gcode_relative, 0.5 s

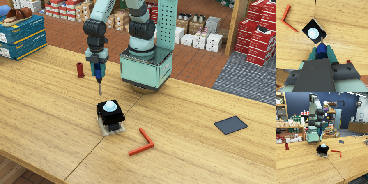R 415 -39 300, 0 -1 -100, 33 -94 1, 33. Camera 1320 669 973, -72 -40 -57, -48 88 0

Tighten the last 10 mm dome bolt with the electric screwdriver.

G91 G1 X-3.4 Y-28.6 Z-23.3 A0.6 B0.2 C-4.1 S0.2
